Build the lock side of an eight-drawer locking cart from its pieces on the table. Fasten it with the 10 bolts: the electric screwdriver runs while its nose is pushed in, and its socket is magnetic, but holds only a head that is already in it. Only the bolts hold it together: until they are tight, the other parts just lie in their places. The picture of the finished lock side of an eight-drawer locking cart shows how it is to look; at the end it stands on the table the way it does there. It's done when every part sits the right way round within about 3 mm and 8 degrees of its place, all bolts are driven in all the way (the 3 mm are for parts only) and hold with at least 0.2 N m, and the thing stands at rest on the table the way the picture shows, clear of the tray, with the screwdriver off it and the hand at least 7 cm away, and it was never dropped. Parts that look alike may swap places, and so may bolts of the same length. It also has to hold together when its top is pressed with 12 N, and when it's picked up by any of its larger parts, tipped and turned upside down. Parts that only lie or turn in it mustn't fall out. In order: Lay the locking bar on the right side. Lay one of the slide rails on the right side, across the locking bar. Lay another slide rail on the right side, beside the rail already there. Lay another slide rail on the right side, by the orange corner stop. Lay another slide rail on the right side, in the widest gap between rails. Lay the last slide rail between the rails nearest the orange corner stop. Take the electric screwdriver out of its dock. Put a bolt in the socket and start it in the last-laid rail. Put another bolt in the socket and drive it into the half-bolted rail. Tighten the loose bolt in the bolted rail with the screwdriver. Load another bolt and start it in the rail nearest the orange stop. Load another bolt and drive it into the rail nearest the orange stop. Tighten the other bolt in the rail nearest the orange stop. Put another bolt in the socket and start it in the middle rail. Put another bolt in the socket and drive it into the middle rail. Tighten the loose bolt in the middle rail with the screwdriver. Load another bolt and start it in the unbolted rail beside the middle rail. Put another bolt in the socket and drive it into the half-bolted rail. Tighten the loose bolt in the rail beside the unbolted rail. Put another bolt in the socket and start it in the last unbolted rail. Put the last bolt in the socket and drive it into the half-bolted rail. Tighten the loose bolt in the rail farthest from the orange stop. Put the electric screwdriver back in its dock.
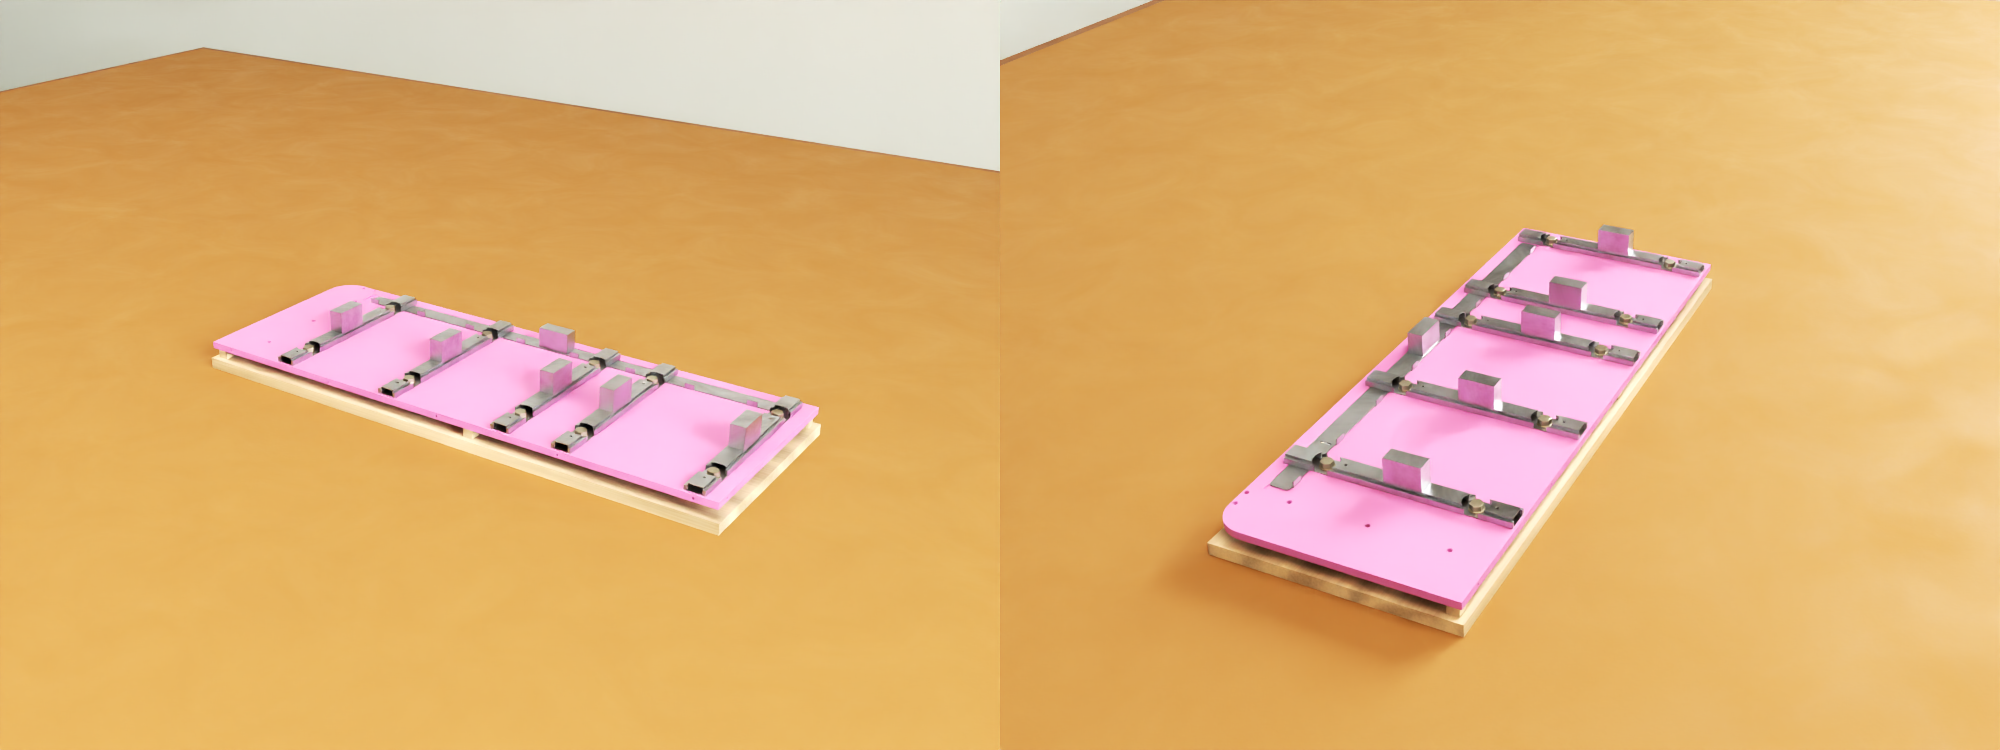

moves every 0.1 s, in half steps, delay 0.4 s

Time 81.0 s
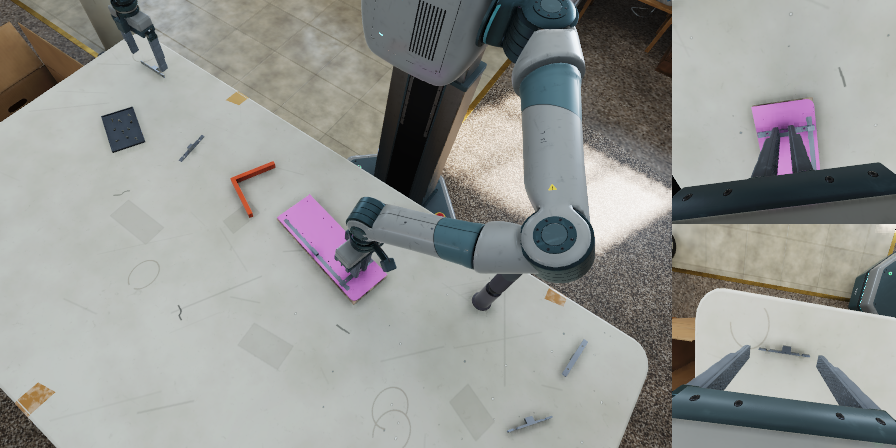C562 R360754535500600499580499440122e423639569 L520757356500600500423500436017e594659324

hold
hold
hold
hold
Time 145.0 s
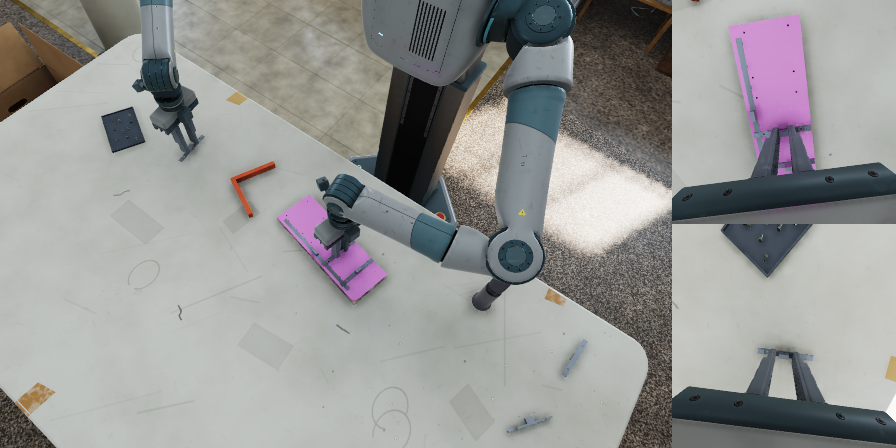C562 R402760454500600500550500587030e405654530 L509757369500600500577500564017e587684334

hold
hold
hold
hold
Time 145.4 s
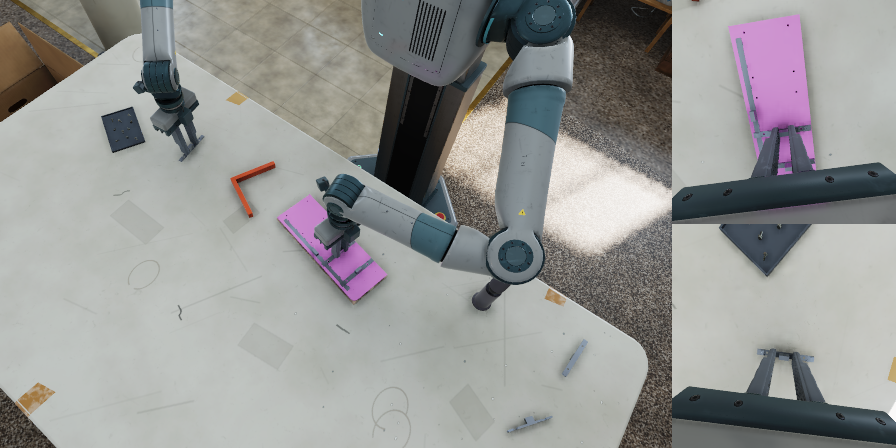C562 R402761454500600500550500587030e405654530 L509757369500600500577500564017e587684334

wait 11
L503498501
L503500501
hold
hold
hold
hold
hold
hold
hold
hold
hold
hold
L502500499
L503500498
L503502498
hold
hold
hold
hold
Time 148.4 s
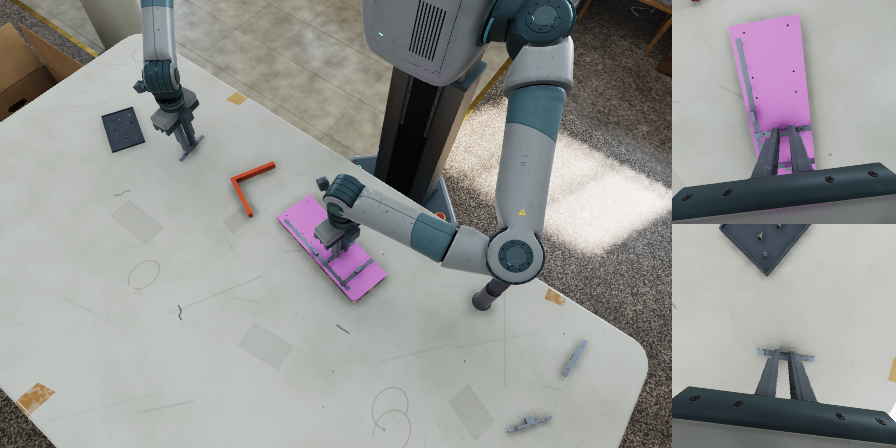C562 R402761454500600499550500587016e405654530 L509757369500600500577500564017e587684334

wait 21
L504502500500498500515
L503500501500498500509
hold
hold
hold
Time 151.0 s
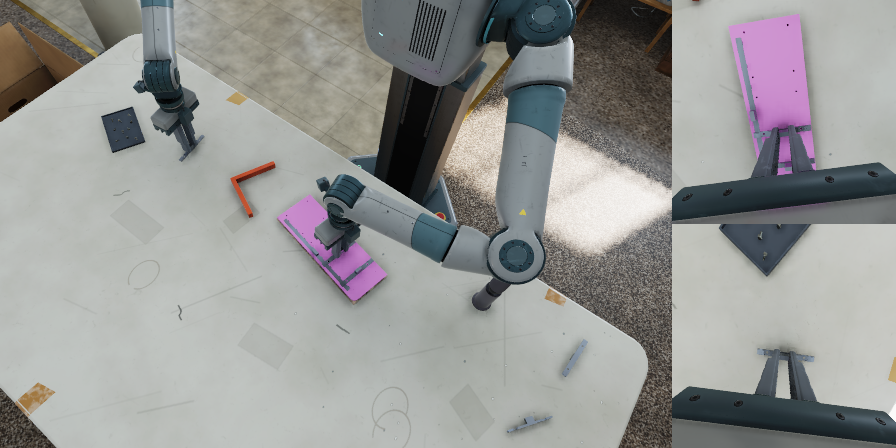C562 R402761454500600500550500587016e405654530 L510757369500600500577500564030e587684334

hold
hold
hold
hold
hold
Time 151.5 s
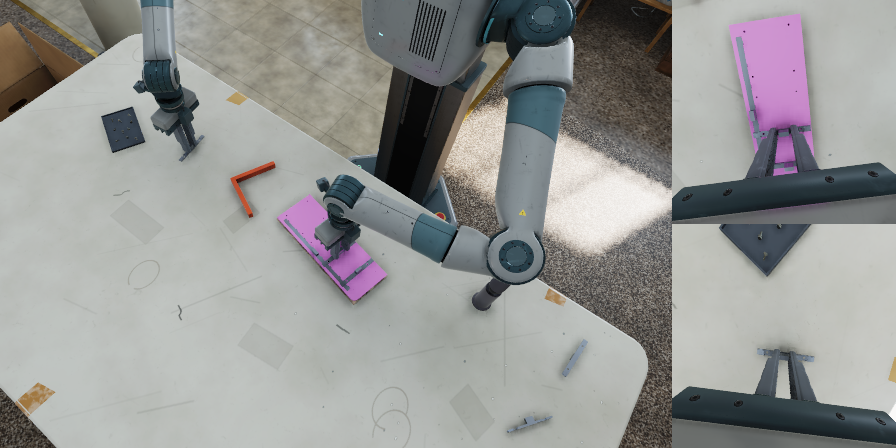C562 R402761454500600499550500587016e405654531 L510757369500600500576500565026e587685334

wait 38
L503494501
L503486501
L502468499
L502446499
L503440501
L504448502
L504468502
L503482501
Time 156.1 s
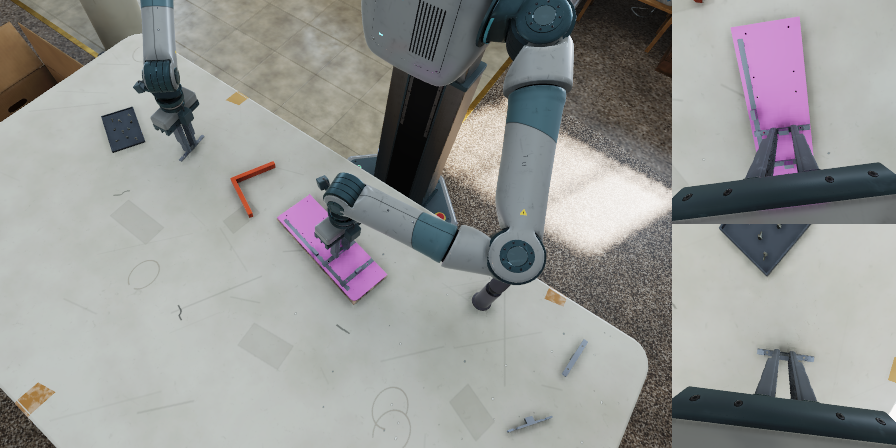C562 R402761454500600499550500587016e405654530 L510753369500600500576500565026e587683333

hold
hold
hold
hold
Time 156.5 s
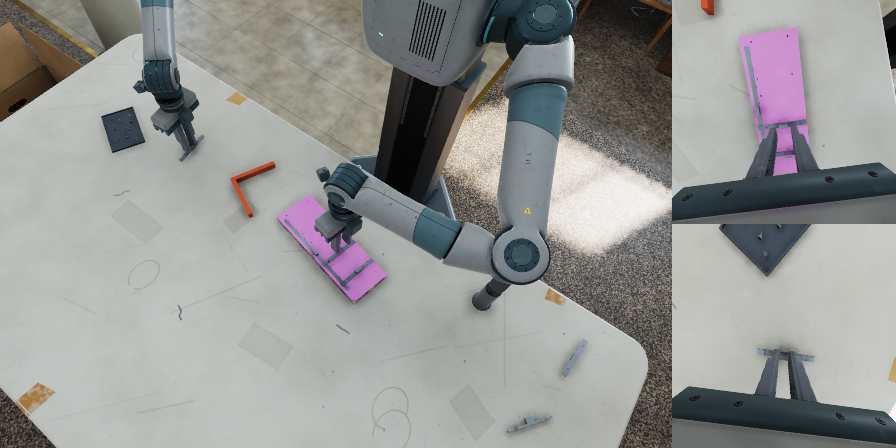C562 R402761454500600499550500587016e405654530 L510747369500600500576500565026e586680332

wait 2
Le496480493
Le488456484
Le484432477
Le479420475
Le475414477
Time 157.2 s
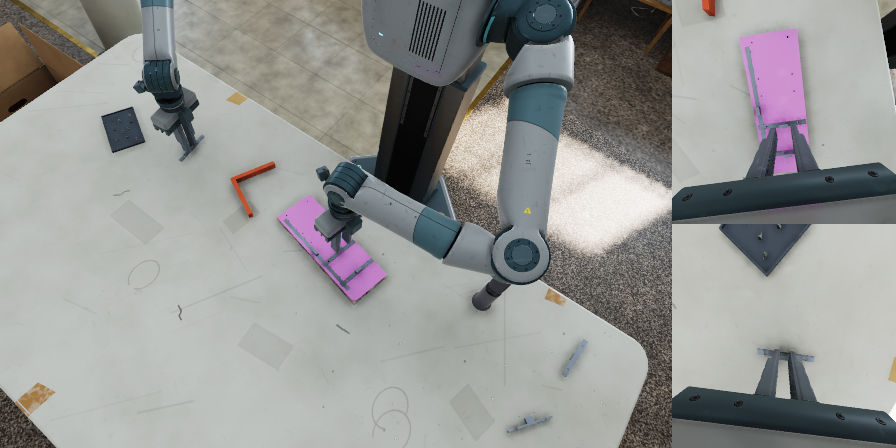C562 R402761454500600499550500587016e405654531 L510747369500600500576500565026e586679332

Le473412481
Le470412485
Le468410488
Le465412492
